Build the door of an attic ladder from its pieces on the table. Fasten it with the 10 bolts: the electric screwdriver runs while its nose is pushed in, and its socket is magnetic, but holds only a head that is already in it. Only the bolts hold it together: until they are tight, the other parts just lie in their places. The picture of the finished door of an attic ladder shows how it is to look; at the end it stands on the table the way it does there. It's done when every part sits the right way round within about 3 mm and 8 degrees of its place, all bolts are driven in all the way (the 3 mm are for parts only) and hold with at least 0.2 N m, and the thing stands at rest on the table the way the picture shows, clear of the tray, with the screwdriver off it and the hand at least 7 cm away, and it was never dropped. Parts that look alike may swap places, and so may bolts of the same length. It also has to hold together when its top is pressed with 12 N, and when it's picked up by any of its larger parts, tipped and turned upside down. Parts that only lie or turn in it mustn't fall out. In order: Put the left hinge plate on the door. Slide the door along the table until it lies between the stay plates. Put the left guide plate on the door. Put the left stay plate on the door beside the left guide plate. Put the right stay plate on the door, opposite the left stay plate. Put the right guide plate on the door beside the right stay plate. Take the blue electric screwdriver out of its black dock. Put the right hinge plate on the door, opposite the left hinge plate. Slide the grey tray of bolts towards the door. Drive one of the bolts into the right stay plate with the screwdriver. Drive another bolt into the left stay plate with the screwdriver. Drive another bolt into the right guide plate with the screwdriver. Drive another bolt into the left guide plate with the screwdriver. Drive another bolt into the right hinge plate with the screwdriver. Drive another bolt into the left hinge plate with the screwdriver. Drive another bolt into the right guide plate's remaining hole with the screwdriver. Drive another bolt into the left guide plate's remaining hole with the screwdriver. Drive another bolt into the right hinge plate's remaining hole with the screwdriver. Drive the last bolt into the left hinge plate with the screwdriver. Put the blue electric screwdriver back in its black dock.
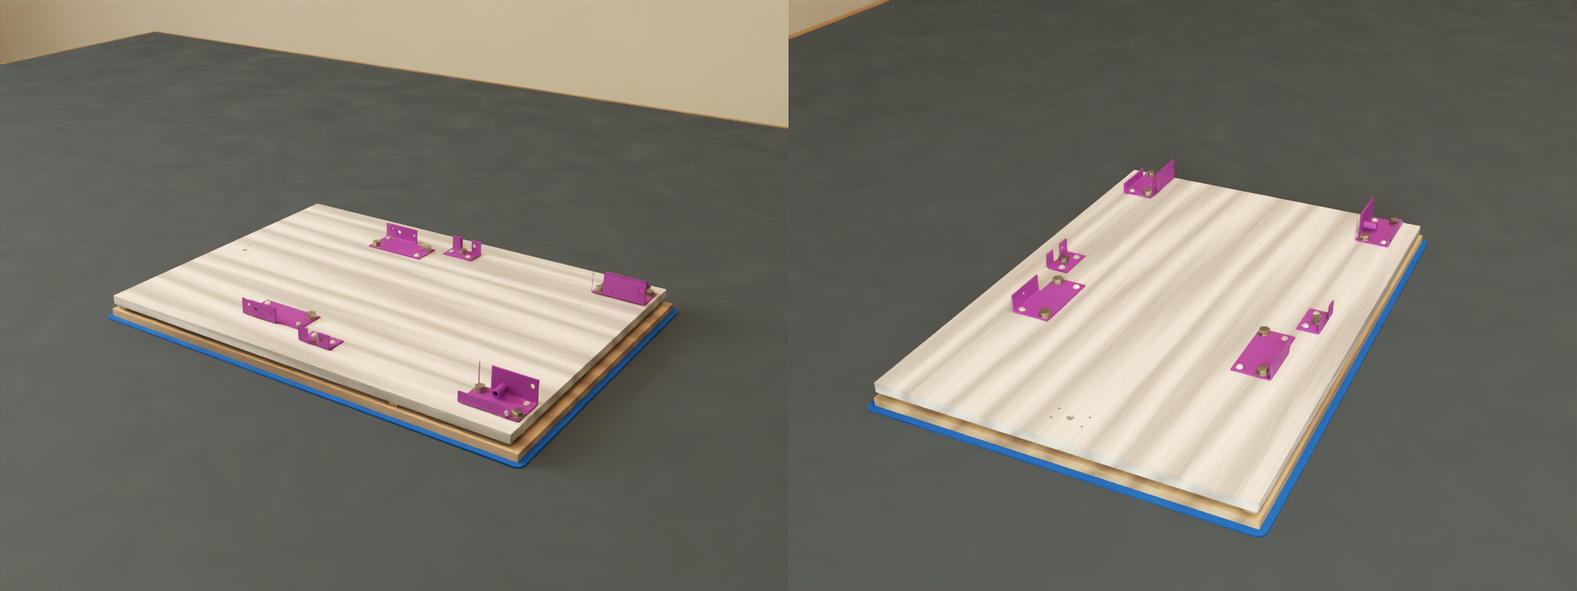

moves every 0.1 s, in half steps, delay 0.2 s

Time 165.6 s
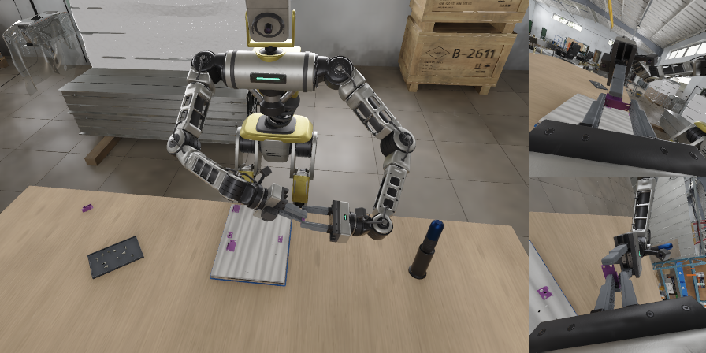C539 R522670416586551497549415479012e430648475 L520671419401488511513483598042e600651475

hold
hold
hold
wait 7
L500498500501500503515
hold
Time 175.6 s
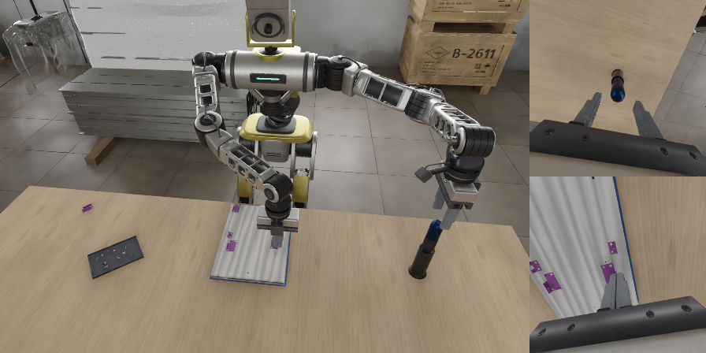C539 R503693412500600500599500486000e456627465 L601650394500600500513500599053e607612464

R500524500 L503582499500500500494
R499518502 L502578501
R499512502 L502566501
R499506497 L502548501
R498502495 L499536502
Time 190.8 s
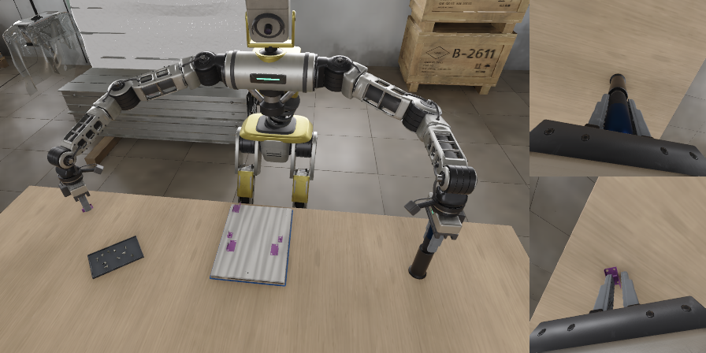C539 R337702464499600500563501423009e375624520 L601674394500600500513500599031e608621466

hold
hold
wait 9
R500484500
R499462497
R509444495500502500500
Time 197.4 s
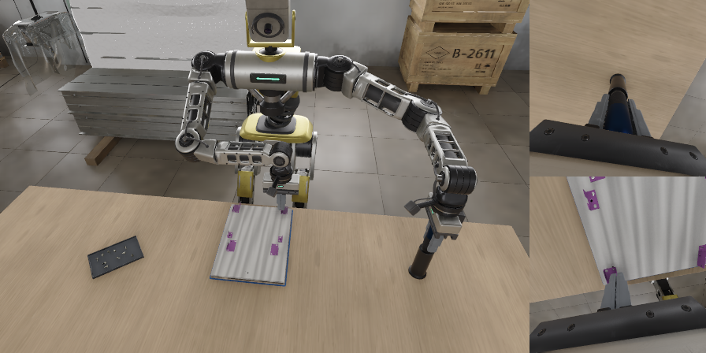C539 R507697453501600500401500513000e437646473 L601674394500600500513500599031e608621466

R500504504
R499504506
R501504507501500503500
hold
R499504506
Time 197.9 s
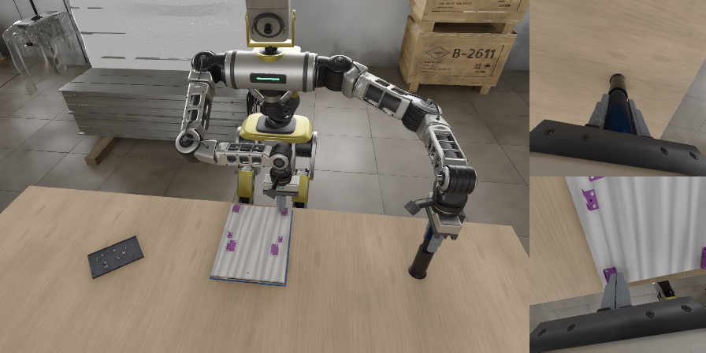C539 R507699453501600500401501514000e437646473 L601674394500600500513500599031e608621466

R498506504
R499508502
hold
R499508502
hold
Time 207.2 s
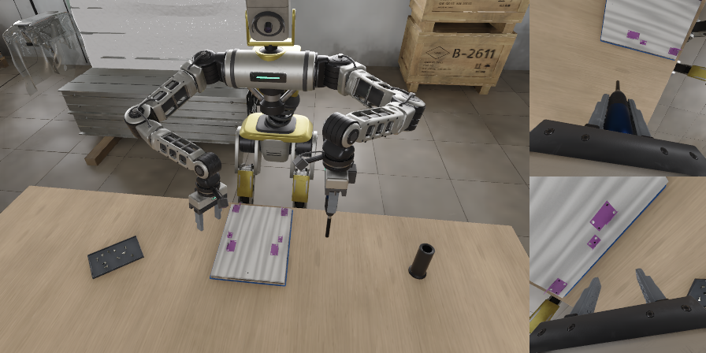C539 R447692433489599494440489421070e400628482 L533646403500600500513500599031e587608451

R398494464503448508500 L391500509
R397500470504450511508 L394506513
R399498467504450511500 L397504512
R400498465504448511508 L398502514
R400500465504448511500 L398502514
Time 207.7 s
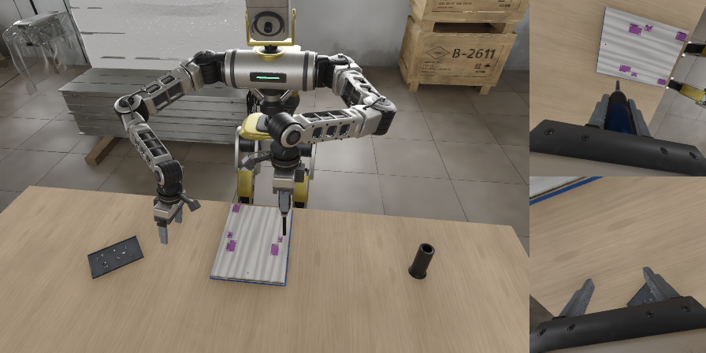C539 R419692424484598491482489402086e391623489 L505648407500600501513499599031e567607445

R398500464506450511509 L399502513
R396498463506450511500 L402502514
R400496463506450511507 L414504513
R408498466506454511500 L440508507
R424502474505460509500 L468510503
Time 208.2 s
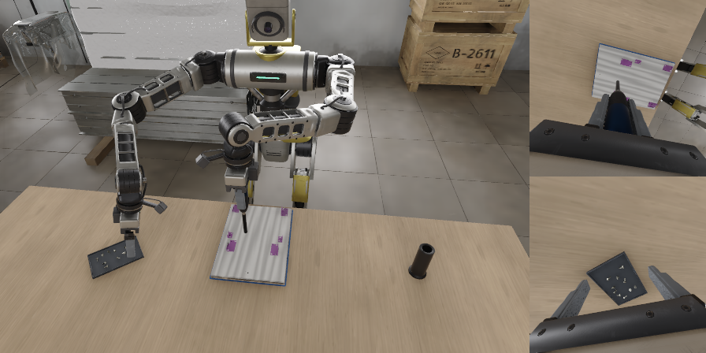C539 R392692415480597489529495404110e389621490 L478649411500600501513499599031e542606445

R451514483504476506500 L488506502
R474522491
R491516496499498502500
hold
hold
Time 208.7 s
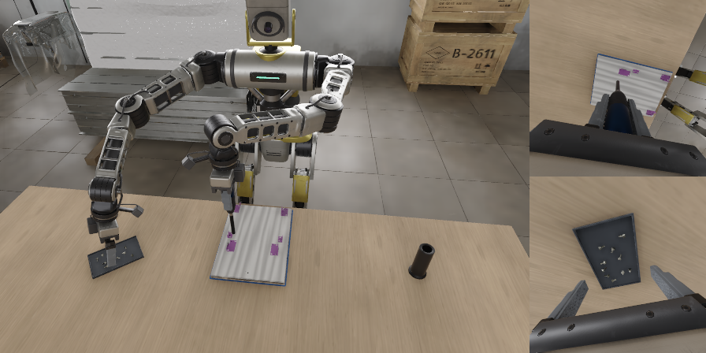C539 R377695410478597487550500414110e393622487 L472651412500600500513500599031e534606447

hold
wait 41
R500502500
R501514503
R500528504
R499534506
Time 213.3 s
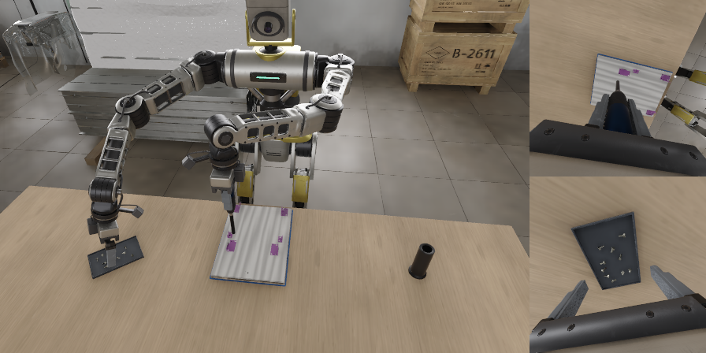C539 R377695410477597487550500414110e393623487 L472651412500600500513500599031e534606447

R500530504
R502524501
R503520499
R502510501
hold
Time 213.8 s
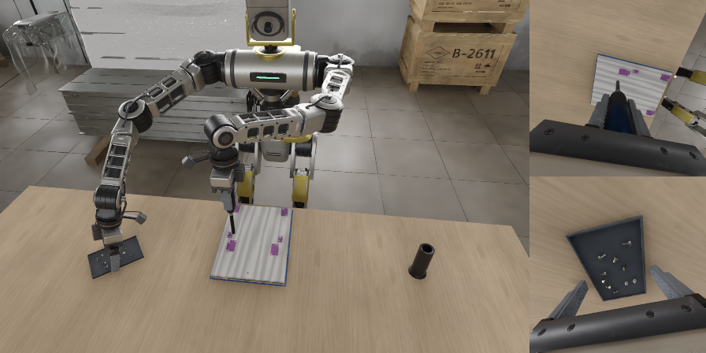C539 R377703411477597487550500414110e394626487 L472651412500600500513500599031e534606447

hold
R500500500500502500480
hold
R500500500500500500500
hold
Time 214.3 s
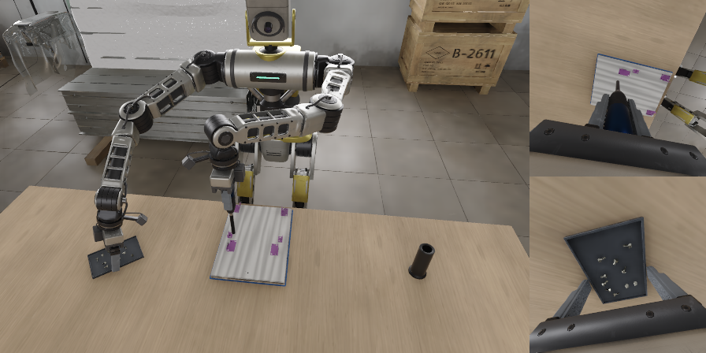C539 R377704411477597487550500413095e395627486 L472651412500600500513500599031e534606447

hold
R500500500500500500493
R500500500500500500504
hold
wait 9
R508500506
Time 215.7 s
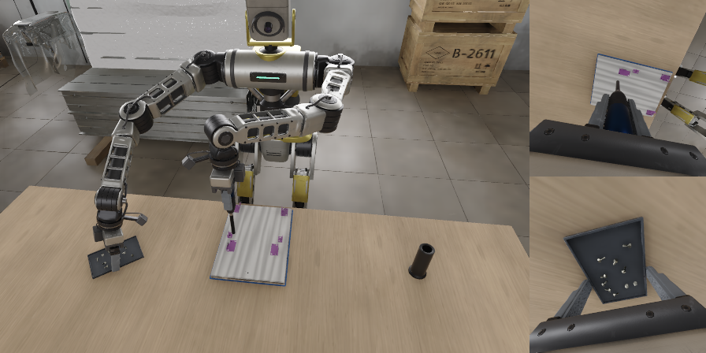C539 R377704411477597487550500413096e395627486 L472651412500600500513500599031e534606447

R521500511
R538498519
R551496524
R561496526
R565492526
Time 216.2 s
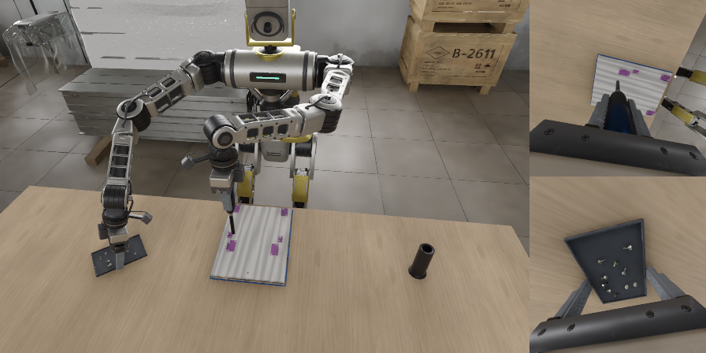C539 R381704414476596486550500413096e392626488 L471651412500600500513500599031e534606447

R565492526
R563494525
R555494524
R551492524
R545492522
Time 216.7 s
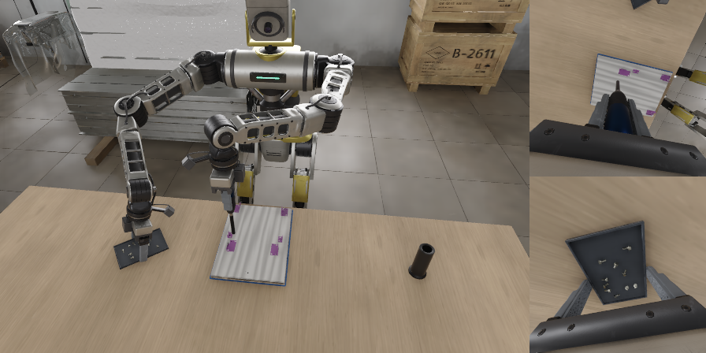C539 R397704420477596487550500413096e389625492 L472651412500600500513500599031e534606447

R539494517
R529494513
R522494510
R515494506
hold
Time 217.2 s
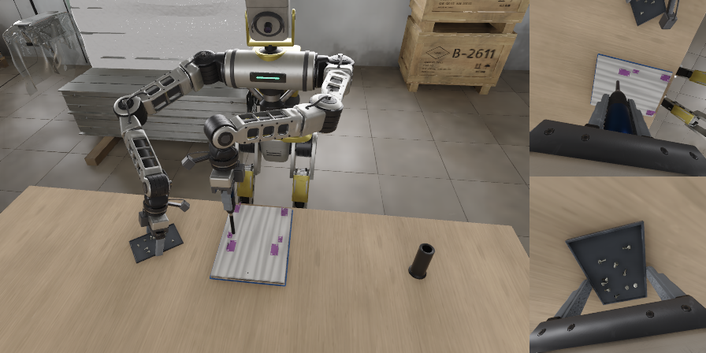C539 R406704425477597487550500413096e389625492 L472651412500600500513500599031e534606447

hold
hold
hold
hold
hold
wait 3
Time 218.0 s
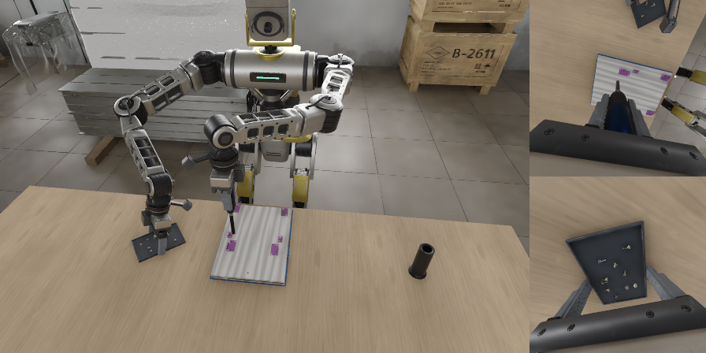C539 R408704425477597487550500413096e389625492 L472651412500600500513500599031e534606447

hold
R501494503500500500514
R500498500500500500512
hold
hold
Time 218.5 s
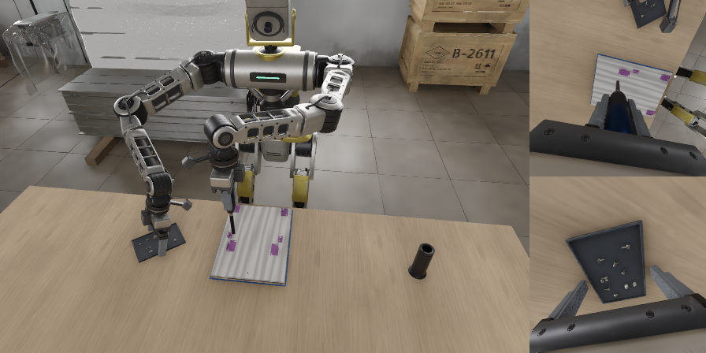C539 R408703425477596487550500413110e389625492 L472651412500600500513500599031e534606447

hold
R500488504
R498466504500500500487
R495446507497514497500
R491438516496534489476
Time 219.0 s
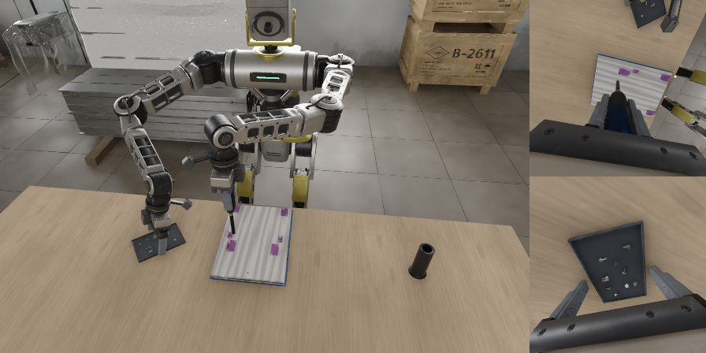C539 R408702425477597487550500413095e389625492 L472651412500600500513500599031e534606447

R490448522495562482500
R492466518494586478475
R495482515495600476500
R496486514497604477479
R496484514498600480500
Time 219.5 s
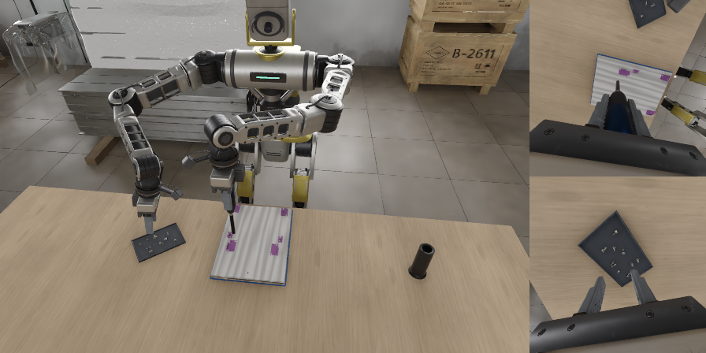C539 R406689429485599492500492400046e384621497 L472651412500600500513500599031e534606447

R496484514502594481491
R497488512504576486500
R497492507504556491500e497494503
R498496504502532494500
R499498502
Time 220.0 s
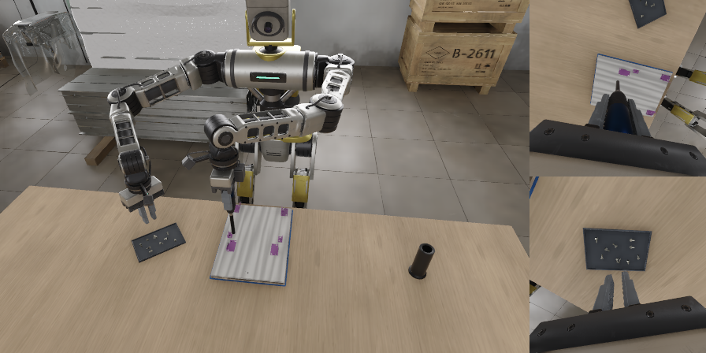C539 R405686433498600499427498432015e382621500 L472651412500600500513500599031e534606447

R502498501500502500500
hold
R500500500
hold
hold
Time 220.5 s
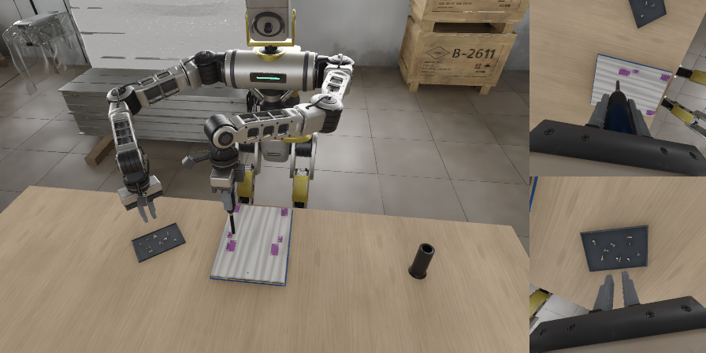C539 R405685433499600500420499439015e382621501 L472651412500600500513500599031e534606447

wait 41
R503500499
R519508495500504500500
R542518490500506500500
R561530485500510500500
R569536482500510500500
R554540486500508500500
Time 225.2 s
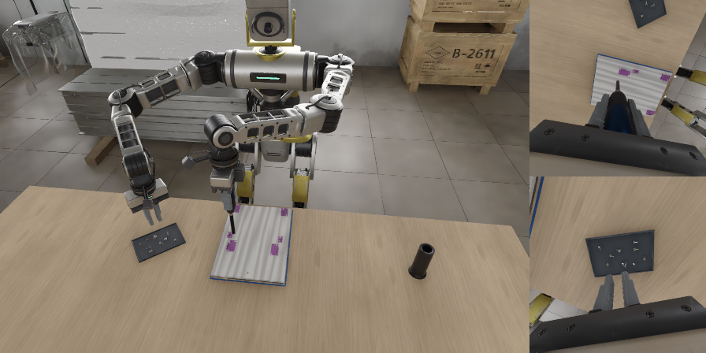C539 R411688431500600500419499442015e384622499 L472651412500600500513500599031e534606447

R532538492
R514524497
R505508498
hold
hold
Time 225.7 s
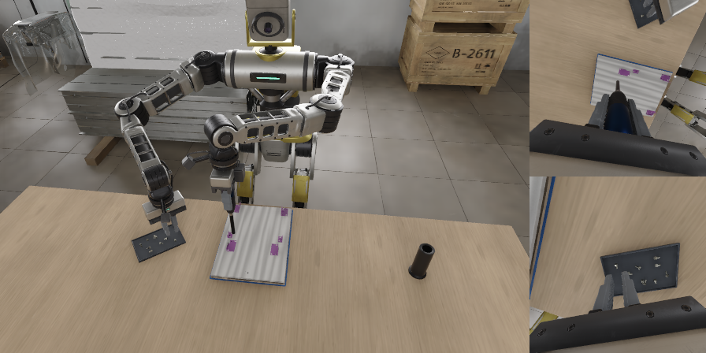C539 R421696429499600500416499446015e389627492 L472651412500600500513500599031e534606447

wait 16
R500500500500500500497
R500512500500500500496
R500526500
R499530502500500500497
R500524500
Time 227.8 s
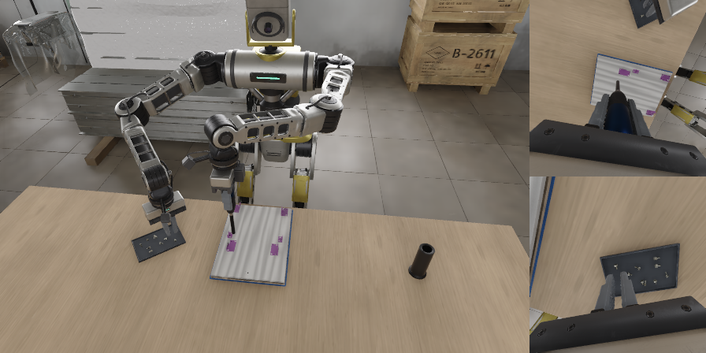C539 R421697429500600500416499446011e390627492 L472651412500600500513500599031e534606447

R500520500
R500520500
hold
R501504498
hold
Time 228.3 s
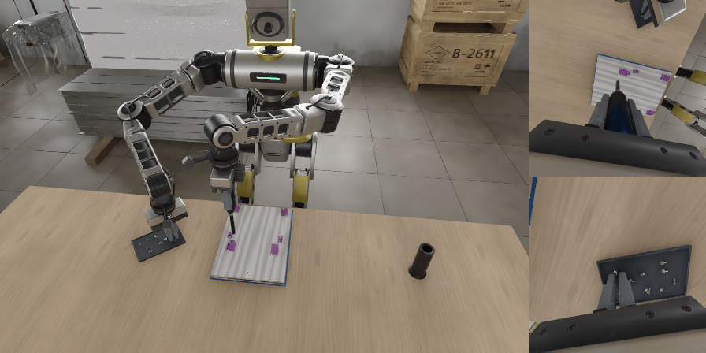C539 R420704429499600500416499446007e391630492 L472651412500600500513500599031e534606447

hold
R500502500
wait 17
R500502500500500500497
hold
hold
hold
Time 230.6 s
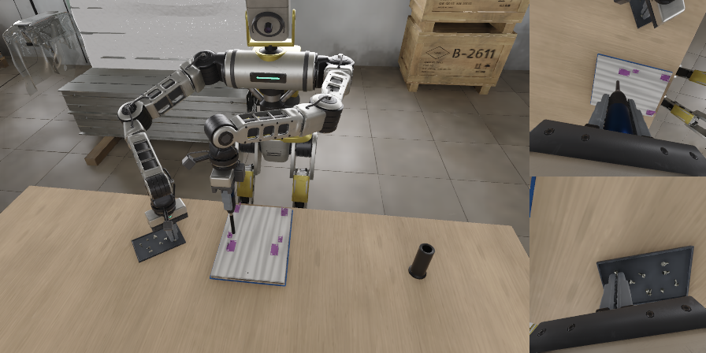C539 R421704429500600500416499446002e391630492 L472651412500600500513500599031e534606447

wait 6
R500492500
R502474501
R511452494499496493500
R532438488494490480500
R554446480484480461500
R581468474470466433500
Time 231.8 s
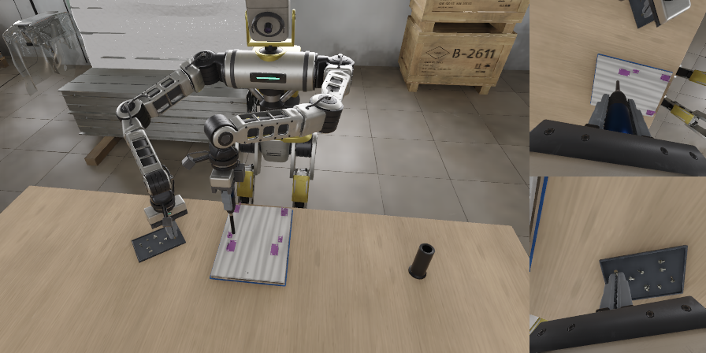C539 R422699428501600499417501445002e390628492 L472651412500600500513500599031e534606447

R596486470458458416500
R597488468451460413500
R595484467444466414500
R595482467435472415500
R592484470434480421500
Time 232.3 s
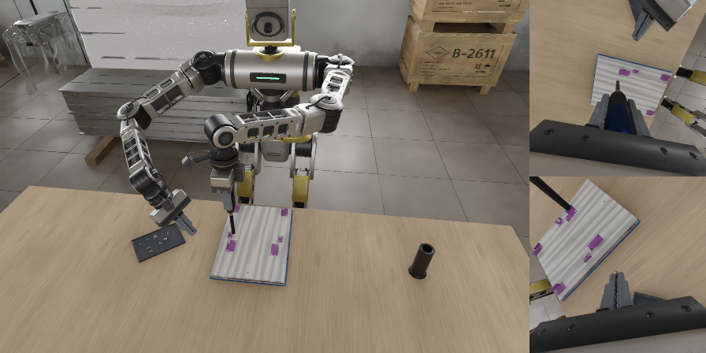C539 R442690421559579482445522419002e388636499 L472651412500600500513500599031e534606447

R588488473444488434500
R580494476459494454500
R563500481479498478500
R542504488492500492500
hold
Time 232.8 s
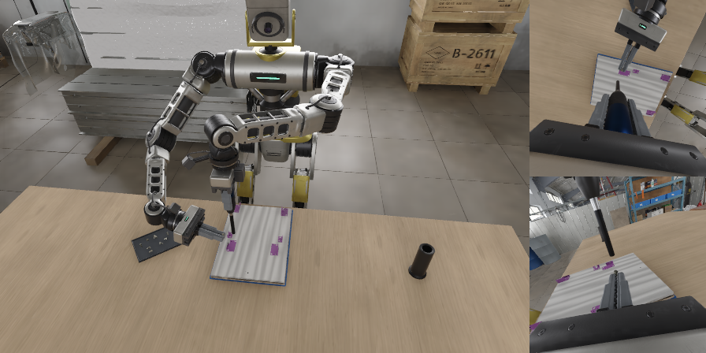C539 R466687413594516470470502405002e406658499 L472651412500600500513500599031e534606447

hold
R500502500
hold
hold
hold
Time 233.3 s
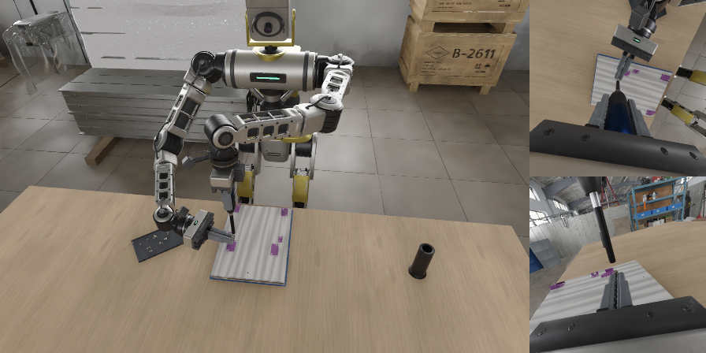C539 R471687412595512470470500405002e410660497 L472651412500600500513500599031e534606447

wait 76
L497504501
L496512500
L496516500
L497512501
R500498500 L497510501
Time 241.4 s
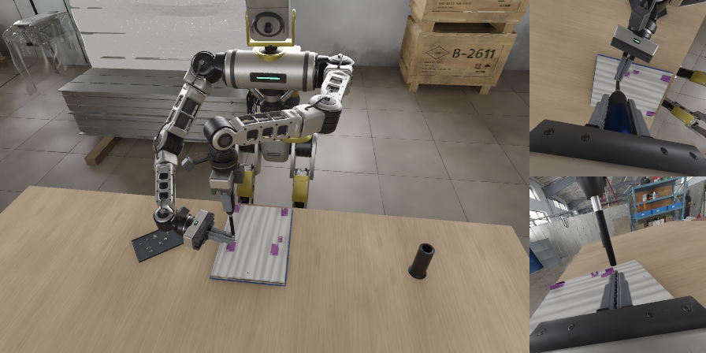C539 R471687412595512470470500405002e410660497 L471652412500600500513500599031e533606447

L500510500
L500512500
L500514500
L500514500
L500514500
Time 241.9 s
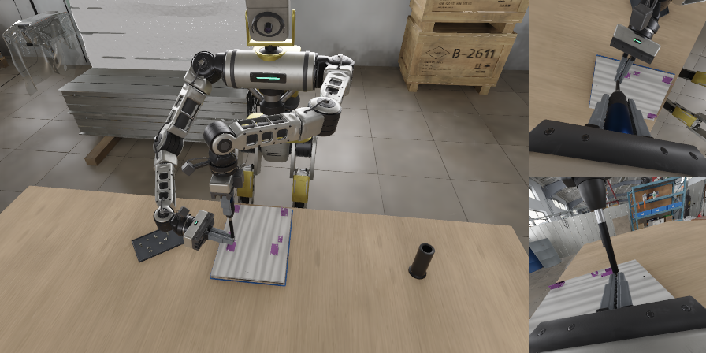C539 R471688412595512470470500405002e410660497 L471655412500600500513500599031e533608447

hold
hold
L500504500
L499500502
L499498502
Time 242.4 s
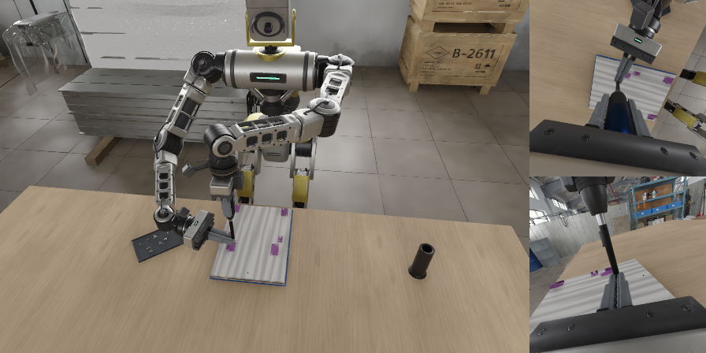C539 R471688412594513470470500405002e410660497 L471657412500600500513500599031e533609447

L499498502
L500500500
hold
hold
hold
hold
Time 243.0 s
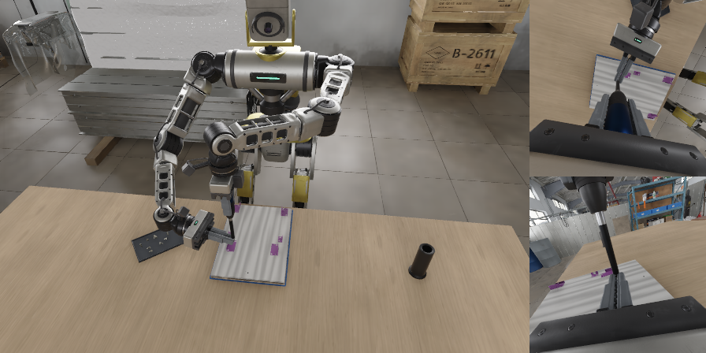C539 R471687412595512470470500405002e410660497 L471656412500600500513500599031e533608447

hold
hold
R500500500500500500511
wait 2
R499502502 L500496500
hold
L500490500
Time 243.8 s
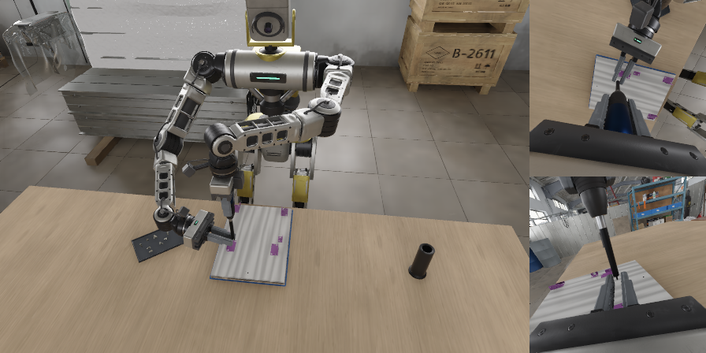C539 R471687412595512470470500405013e410660497 L471656412500600500513500599031e533609447

L500486500
L500480500
L500478500
L500484500
hold
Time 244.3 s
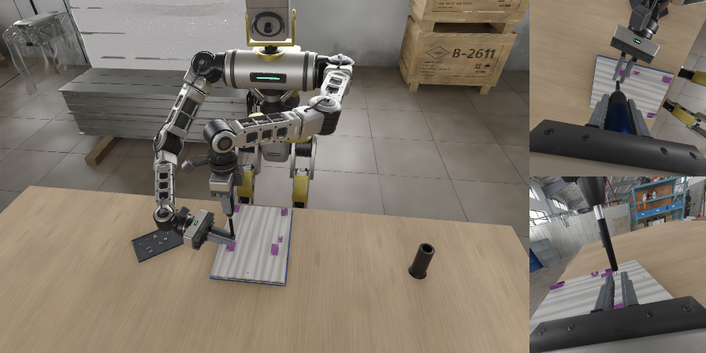C539 R471687412595512470470500405013e410660497 L471653412500600500513500599031e533607447

hold
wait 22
R492500503 L509498504
R474500509 L526498509
R452500516501500507500 L547500516
R430504520502500520500 L566500524
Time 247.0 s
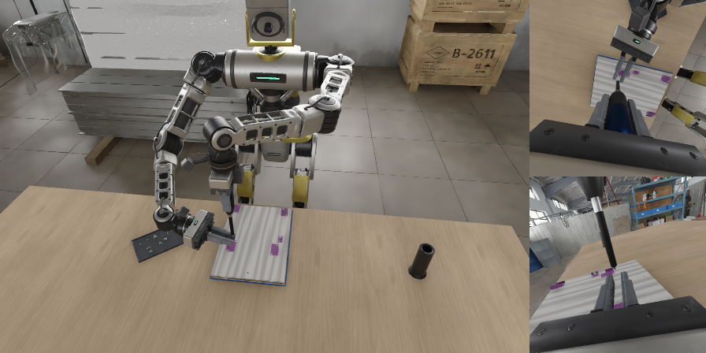C539 R471687412595512470470500405013e410660497 L471652412500600500513500599031e534606447

R413510523506498542500 L581500529
R406512525511494570500 L589502530
R400514524514492589500 L592508529
R393514525515490596500 L592514529
R388512527517488597500 L577528525
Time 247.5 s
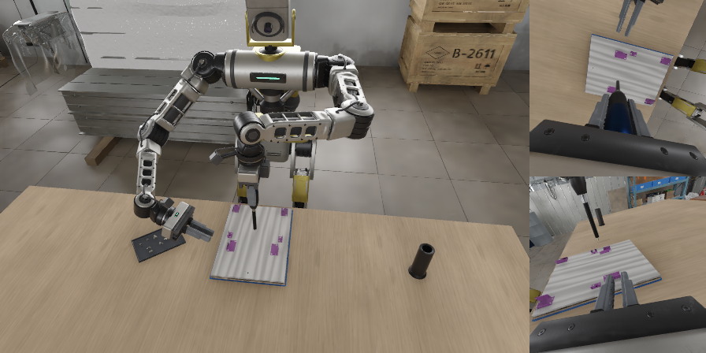C539 R452689417587542473472495404013e395650502 L489653418500600500513500599031e556609444

R387508529519486596500 L547550516
R392508527520484589500 L520560509
R402510525520486579500 L506548502
R425516522516490557500 L503528499
R457524514511494531500 L501512498
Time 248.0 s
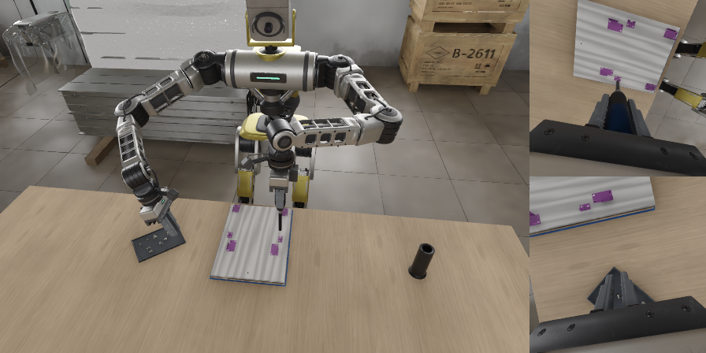C539 R423692425526596491489494401013e386630498 L505663423500600500513500599031e573615446

R484524506 L500502500
R498514504
hold
R500500500
hold
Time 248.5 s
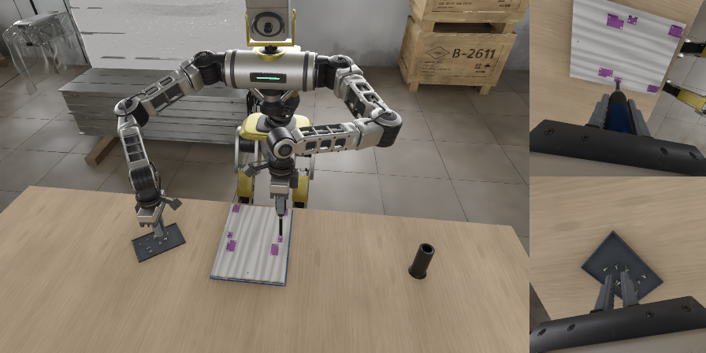C539 R412696428500600500495500400013e388628495 L505667423500600500513500599031e574617446

hold
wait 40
R500500500500500500497
R500508500500500500496 L500502500
R500520500 L501508498
R499528502 L501512498
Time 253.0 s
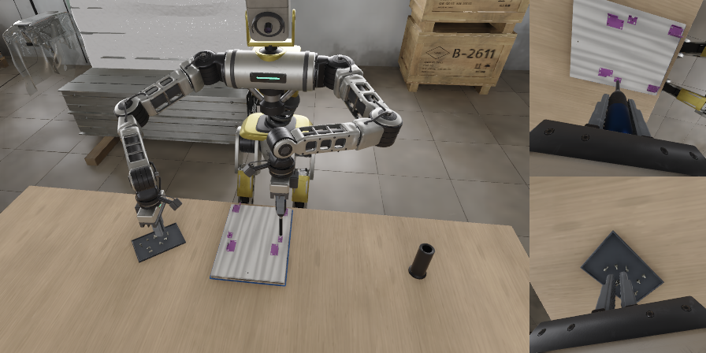C539 R412696428500600500495500400008e388628495 L506667423500600500513500599031e574617446

R499528502 L500510500
R499524502 L499508502
R500520500 L500506500
R500514500 L500506500
L500504500
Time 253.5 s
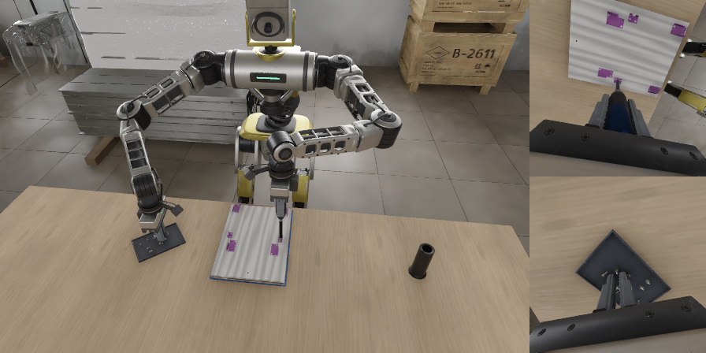C539 R412703428500600500495500400008e389631495 L506670423500600500513500599031e574618447

L500504500
L500504500
hold
L500500500
hold
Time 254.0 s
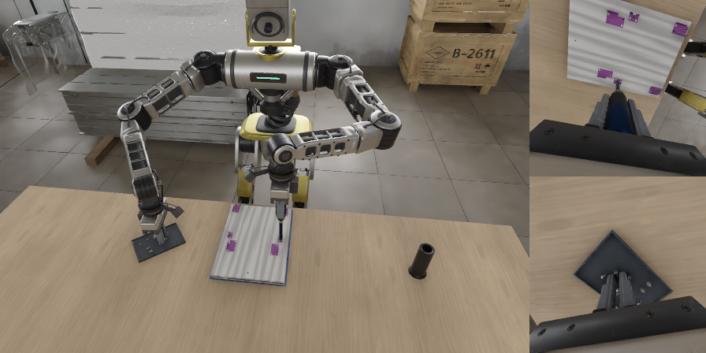C539 R412704428500600500495500400008e389632494 L506671423500600500513500599031e574619447

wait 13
R500502500500500500497 L500502500
L500508500
L500512500
L500516500
L500516500
L500514500
